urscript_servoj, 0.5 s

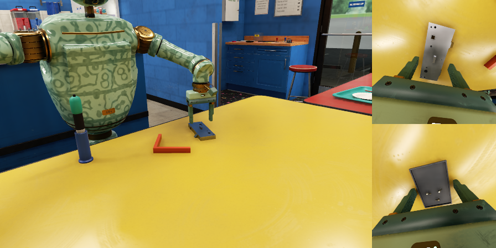R joints 99 64 -118 58 127 -75 -137, 509 -580 13, 0 0 -100, -51 -86 0, 92. L joints 62 48 -57 108 110 -124 -111, 478 252 59, -1 1 -100, -42 -91 0, 74. Torso joints 248. Base. Camera 1204 -444 411, -72 61 -35, 65 76 -3
servoj([1.7199, 1.1121, -2.0551, 1.0140, 2.2148, -1.3055, -2.3988]) # right
rq_move(41) # right
servoj([1.0845, 0.8361, -0.9884, 1.8897, 1.9180, -2.1637, -1.9341]) # left
rq_move(84) # left
set_torso([0.248])
set_base([0.000, 0.000, 0.0000])

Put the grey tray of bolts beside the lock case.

servoj([1.7165, 1.1089, -2.0539, 1.0099, 2.2164, -1.3047, -2.4003]) # right
rq_move(55) # right
